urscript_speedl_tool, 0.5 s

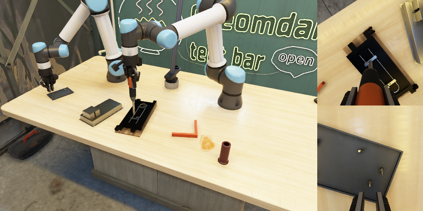R -713 759 1395, -1 100 0, -49 0 -87, 16. L -133 551 1070, 0 100 -2, -57 1 82, 35. Camera 811, 0 54 84, 100 0 0

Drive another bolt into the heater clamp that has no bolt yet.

speedl(in_tool([0.000, 0.000, 0.040, 0.00, 0.00, 0.00]), a=5) # right
rq_move(222) # right
speedl(in_tool([-0.009, 0.000, 0.040, 0.00, 0.00, 0.00]), a=5) # left
rq_move(180) # left
